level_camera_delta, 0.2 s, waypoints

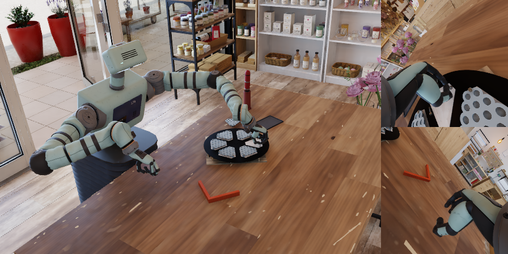R -219 860 1211, 0 100 0, 89 0 -45, 18, tips 14 18 91, 14 60 92, 5 36 62. L 260 967 1558, -2 100 -1, -96 -2 -27, 0, tips 15 -31 90, 16 -45 92, 6 -38 54. Base. Camera 1007, -3 48 88, 100 7 0

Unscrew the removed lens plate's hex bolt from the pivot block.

R500500500500500500501t500500500i500500500m500500500 L499500500500476500501t500496498i501505497m500500500 B500500500
